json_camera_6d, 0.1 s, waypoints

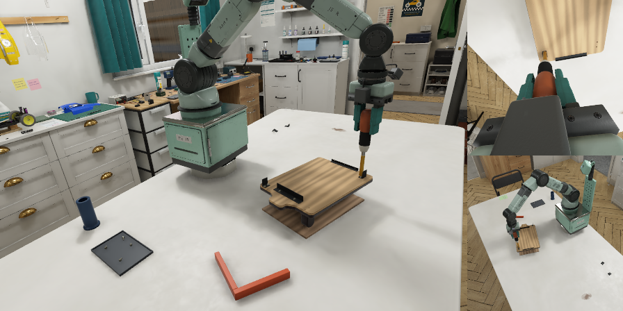R 361 -76 770, 9 91 41, -58 -29 76, 34. Camera 517, -8 -91 -41
{"arm": {"position": [0.361, -0.076, 0.770], "rotation": [-0.807, 0.308, -0.505, -0.585, -0.290, 0.758], "gripper": 0.034}}

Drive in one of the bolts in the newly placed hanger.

{"arm": {"position": [0.361, -0.076, 0.770], "rotation": [-0.807, 0.306, -0.505, -0.585, -0.290, 0.758], "gripper": 0.024}}
